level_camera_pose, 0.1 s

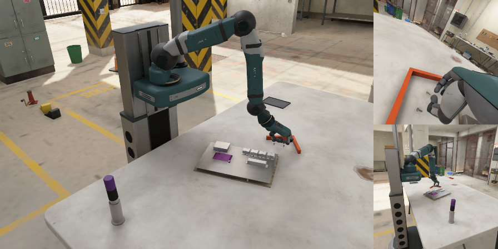R 405 794 1243, 11 97 23, 89 0 -45, 1, tips 18 35 106, 18 59 108, 6 43 74. Base. Camera 815, -2 48 88, 100 4 0
R601698561511597523589500455001t500500500i500500500m500500500 B500500500

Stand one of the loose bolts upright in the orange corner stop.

R604700562511597523590500456002
